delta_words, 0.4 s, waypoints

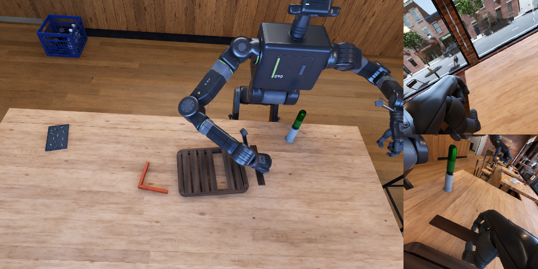R 302 1043 642, -1 97 26, 100 0 6, 13, tips 17 27 106, 17 66 107, 6 45 63, -10 43 56, -22 42 51. L 812 927 648, -21 93 -31, -1 31 95, 23, tips 17 -21 107, 16 -73 107, 7 -44 74, -10 -40 66, -21 -39 60. Base. Camera 1881, 4 79 61, 100 -6 0

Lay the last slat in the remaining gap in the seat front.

R left 97 down 3 away 6 tipaway 2 ccw 2 close 13t501507497i501494498m500500500r500500500l500500500 L right 0 tipaway 0t500500500i500500500m500500500r500500500l500500500 B500500500
